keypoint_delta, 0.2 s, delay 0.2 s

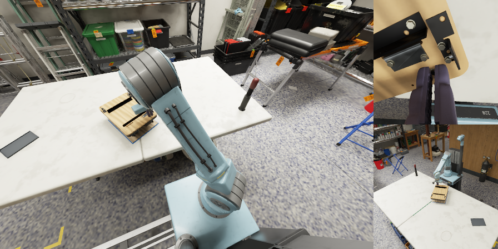R -204 512 483, 0 100 -1, 79 0 61, 4. Base. Camera 620, 0 78 62, 100 0 0

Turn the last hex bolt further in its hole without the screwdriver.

R501500499487501493511501511 B500500500
